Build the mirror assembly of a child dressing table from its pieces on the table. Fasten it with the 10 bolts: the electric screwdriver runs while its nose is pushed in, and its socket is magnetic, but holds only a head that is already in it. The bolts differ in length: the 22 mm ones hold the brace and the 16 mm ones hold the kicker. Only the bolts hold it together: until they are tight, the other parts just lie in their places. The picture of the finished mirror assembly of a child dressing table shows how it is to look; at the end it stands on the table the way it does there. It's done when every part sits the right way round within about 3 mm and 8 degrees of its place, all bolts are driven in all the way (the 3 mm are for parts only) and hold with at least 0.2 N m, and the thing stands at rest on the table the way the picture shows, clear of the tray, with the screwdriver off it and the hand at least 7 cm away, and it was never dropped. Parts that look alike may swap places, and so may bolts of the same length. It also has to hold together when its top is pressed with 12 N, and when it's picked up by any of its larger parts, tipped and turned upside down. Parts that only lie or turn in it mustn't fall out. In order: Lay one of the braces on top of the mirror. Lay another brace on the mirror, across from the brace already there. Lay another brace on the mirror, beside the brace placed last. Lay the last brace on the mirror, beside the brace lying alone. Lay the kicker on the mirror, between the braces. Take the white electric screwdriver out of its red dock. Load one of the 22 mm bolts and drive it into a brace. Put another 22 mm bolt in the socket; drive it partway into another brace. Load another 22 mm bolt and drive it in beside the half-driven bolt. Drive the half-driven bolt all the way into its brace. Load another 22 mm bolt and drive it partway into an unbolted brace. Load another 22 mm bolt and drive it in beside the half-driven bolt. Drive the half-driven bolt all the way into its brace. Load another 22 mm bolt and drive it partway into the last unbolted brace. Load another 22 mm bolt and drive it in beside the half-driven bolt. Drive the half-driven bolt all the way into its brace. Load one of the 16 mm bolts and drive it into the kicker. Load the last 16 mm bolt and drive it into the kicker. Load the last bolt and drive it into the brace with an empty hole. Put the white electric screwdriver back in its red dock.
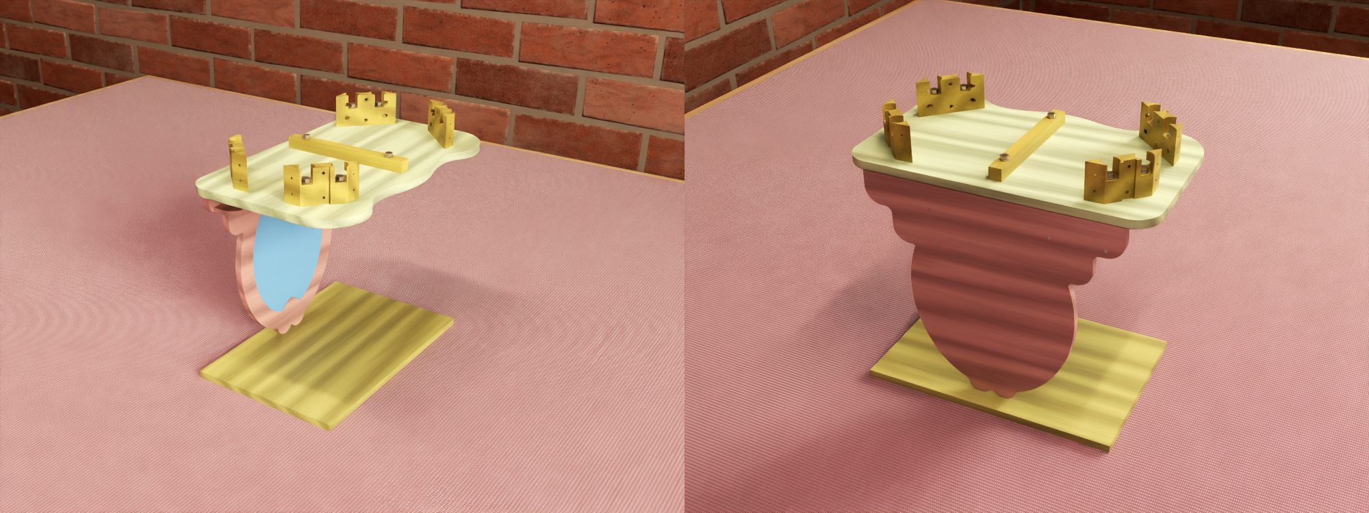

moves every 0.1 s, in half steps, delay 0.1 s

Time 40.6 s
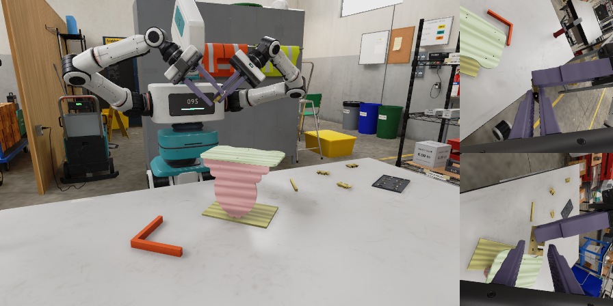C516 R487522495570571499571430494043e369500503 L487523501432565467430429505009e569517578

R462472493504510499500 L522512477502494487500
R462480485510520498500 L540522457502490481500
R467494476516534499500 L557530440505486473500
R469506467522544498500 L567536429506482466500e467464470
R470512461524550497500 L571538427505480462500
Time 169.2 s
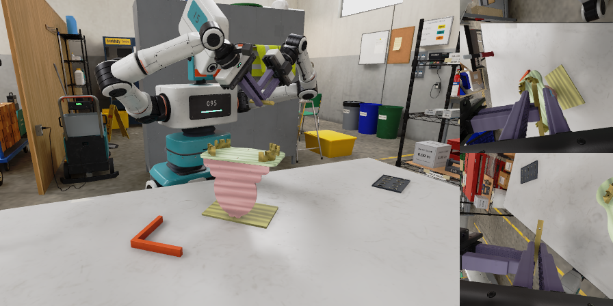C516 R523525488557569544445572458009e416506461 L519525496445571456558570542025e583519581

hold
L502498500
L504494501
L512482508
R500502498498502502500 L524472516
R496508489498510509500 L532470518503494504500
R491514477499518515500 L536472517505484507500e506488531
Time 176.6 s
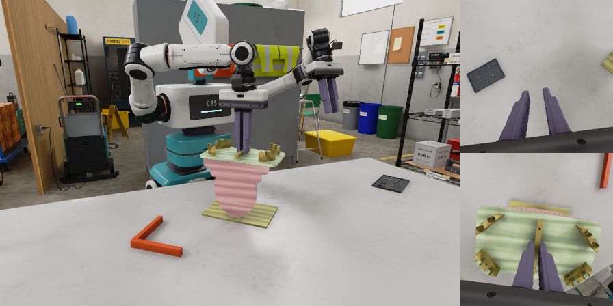C516 R507557453501600499408501539009e434495470 L586535506515594470410500456025e581504594

hold
hold
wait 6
R500502500500500502515
R500502500500500502514
hold
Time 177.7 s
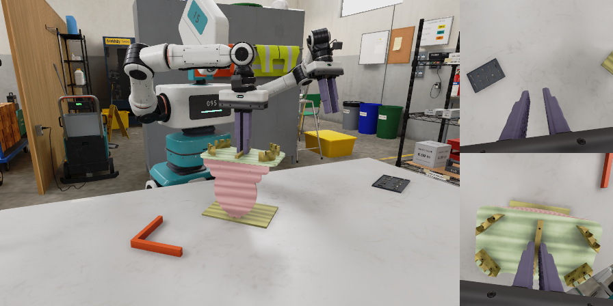C516 R507557453501600499408501539009e434495470 L586535506515594470410500456025e581504594

hold
hold
hold
R500498500
hold
R500492500
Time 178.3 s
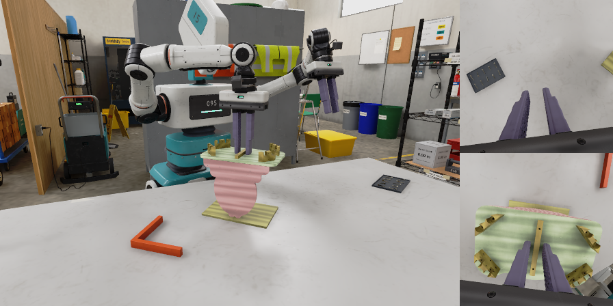C516 R507558453500600500408501539023e434495470 L586535506515594470410500456025e581504594

R500484500
R500472500
R500462500
R500456500
R502456502
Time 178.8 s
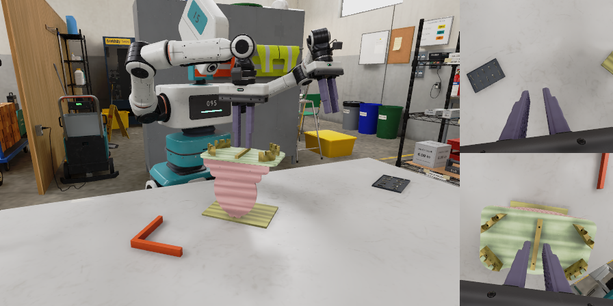C516 R507552452501600499408501539023e435493471 L586535506515594470410500456025e581504594

R502466502
R500482500
R500492498
hold
hold
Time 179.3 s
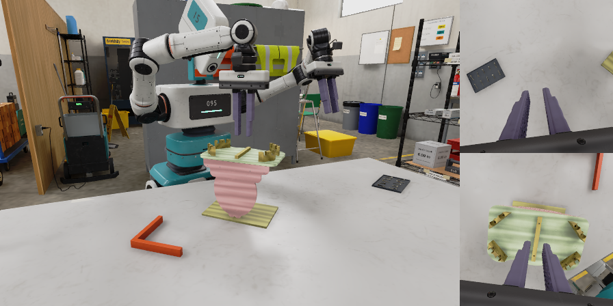C516 R507544453501600500408501539023e436491473 L586535506515594470410500456025e582504594

hold
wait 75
R498500500498498500500
R498498498498496498500
R494496491496486499500
R486494482491472498500
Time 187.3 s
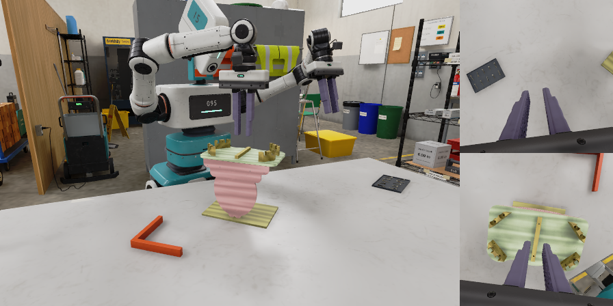C516 R507544452501600498407501538023e436491473 L586535506515594470410500456025e581504594

R479490476487458496500
R476488470485448497500
R475488466483444497500
R477486466483444497500
R475484466483444495500
